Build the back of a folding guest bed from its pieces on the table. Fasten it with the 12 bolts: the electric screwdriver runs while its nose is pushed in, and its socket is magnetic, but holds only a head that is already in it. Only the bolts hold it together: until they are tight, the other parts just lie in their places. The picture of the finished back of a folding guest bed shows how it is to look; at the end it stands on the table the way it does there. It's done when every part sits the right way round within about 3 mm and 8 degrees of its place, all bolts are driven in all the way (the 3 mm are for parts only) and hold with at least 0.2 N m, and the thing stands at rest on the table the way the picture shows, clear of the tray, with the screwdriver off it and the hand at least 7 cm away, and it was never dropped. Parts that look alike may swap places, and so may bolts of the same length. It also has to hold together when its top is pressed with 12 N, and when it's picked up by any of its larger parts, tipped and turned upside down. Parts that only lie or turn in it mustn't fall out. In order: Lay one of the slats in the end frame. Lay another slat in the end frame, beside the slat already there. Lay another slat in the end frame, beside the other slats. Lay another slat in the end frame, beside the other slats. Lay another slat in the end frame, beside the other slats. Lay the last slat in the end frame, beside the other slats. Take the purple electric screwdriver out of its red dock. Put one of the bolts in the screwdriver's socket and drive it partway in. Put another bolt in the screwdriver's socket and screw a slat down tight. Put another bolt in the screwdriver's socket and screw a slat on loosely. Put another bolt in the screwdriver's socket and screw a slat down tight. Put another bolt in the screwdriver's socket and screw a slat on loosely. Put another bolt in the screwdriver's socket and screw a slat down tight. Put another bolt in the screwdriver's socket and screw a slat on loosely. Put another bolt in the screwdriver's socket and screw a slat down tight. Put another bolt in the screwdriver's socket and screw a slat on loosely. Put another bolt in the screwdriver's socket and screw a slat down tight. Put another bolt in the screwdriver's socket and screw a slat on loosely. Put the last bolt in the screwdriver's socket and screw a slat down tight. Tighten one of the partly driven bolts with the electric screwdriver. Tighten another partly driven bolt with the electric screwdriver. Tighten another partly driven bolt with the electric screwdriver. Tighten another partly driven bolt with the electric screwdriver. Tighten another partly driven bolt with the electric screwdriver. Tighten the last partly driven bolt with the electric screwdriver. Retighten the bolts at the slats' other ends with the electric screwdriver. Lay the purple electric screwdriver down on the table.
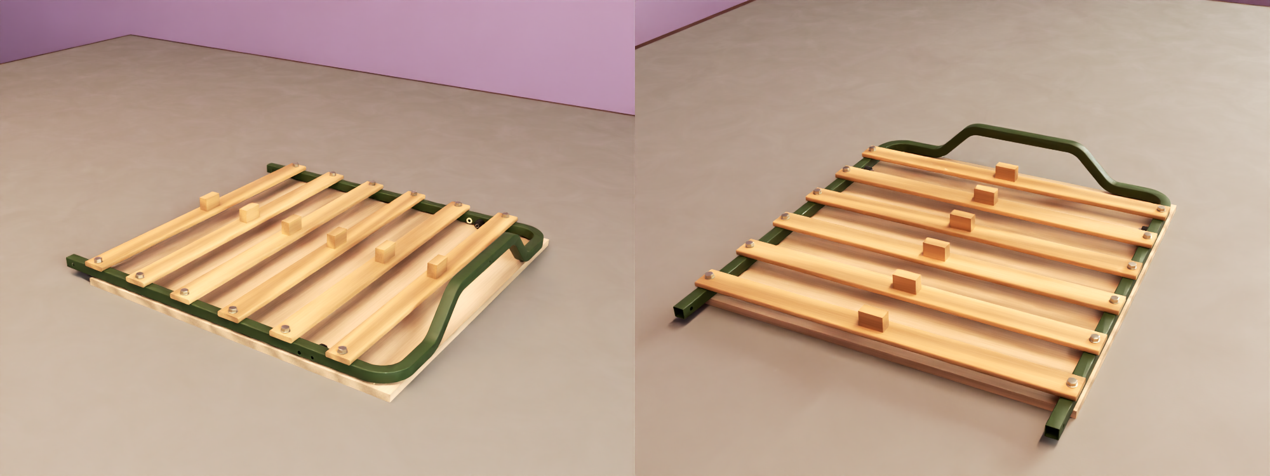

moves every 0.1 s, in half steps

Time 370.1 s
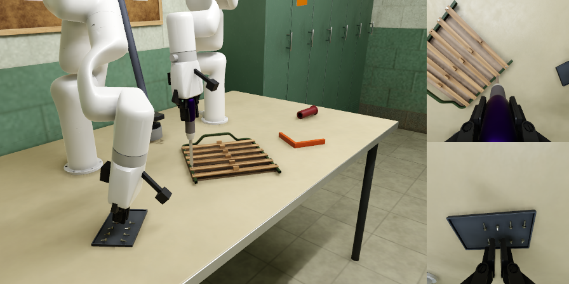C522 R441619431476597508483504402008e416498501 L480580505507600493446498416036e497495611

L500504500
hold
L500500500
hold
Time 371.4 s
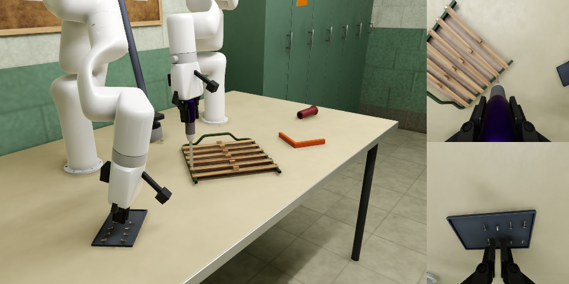C522 R441619431476597508483504402008e416498501 L480581505507600493446498416036e497496610

L499502498
L499502498
hold
L502500499
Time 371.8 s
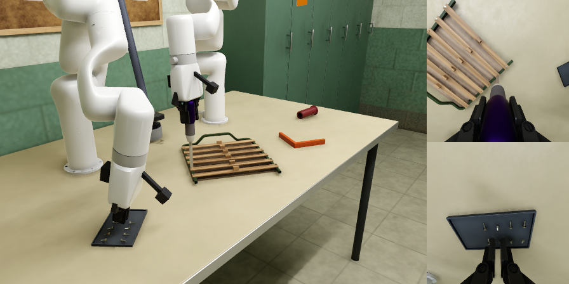C522 R441619431476597508483504402008e416498501 L480582505507600494446498416036e497496610

L502500499
L503500498
hold
L501498502
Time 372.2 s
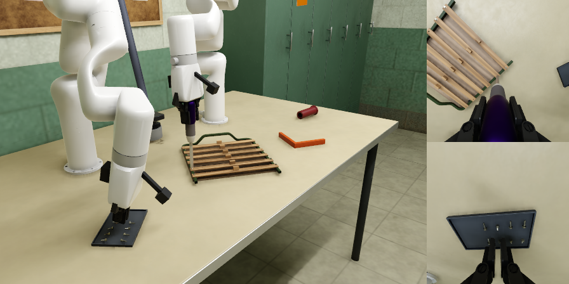C522 R441619431476597508483504402008e416498501 L480582504507600493446498416036e497496610

L498498504
hold
L496500501
hold
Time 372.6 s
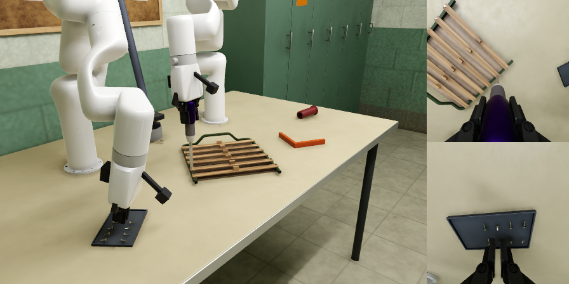C522 R441619431476597508483504402008e416498501 L480582505507600493446498416036e497496610

L499500498
L500500497
hold
L502500499
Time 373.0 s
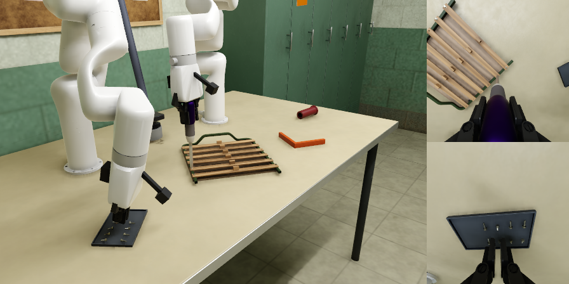C522 R441619431476597508483504402008e416498501 L480582504507600494446499416036e497496609

hold
hold
L501500502
hold
hold
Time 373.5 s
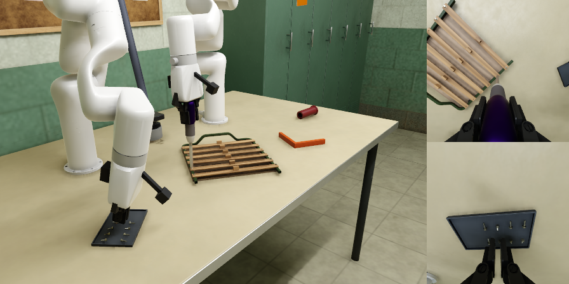C522 R441619431476597508483504402008e416498501 L480582505507600493446498416036e497496610

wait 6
L500504500
L500508500
L498514501
L500516503
